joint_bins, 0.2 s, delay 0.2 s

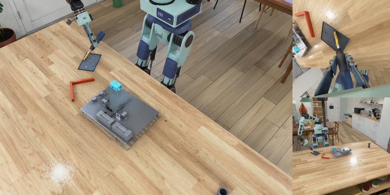R joints 42 60 -7 97 -142 -56 -67, 383 -207 822, 5 58 -82, -17 -80 -57, 29. Torso joints 428. Base. Camera 1014 911 1765, -45 -48 -75, -72 69 0

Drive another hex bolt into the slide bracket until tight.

124 129 130 126 130 129 132 1 128 128 128 128
